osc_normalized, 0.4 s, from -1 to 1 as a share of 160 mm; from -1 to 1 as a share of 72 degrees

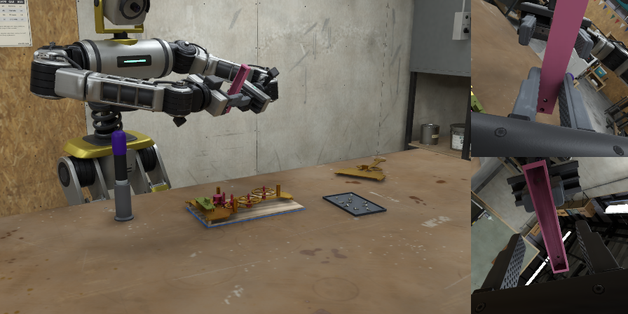R 484 37 299, -26 97 0, -84 -23 50, 56. L 457 70 270, 26 -97 0, -84 -22 50, 21. Base. Camera 1396 -805 450, -70 67 -25, 69 72 -1

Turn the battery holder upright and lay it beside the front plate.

[-0.005, 0.031, -0.001, 0.005, 0.005, 0.000, 0.38, 0.000, 0.000, 0.000, 0.000, 0.000, 0.000, 1.00, 0.000, 0.000, 0.000]
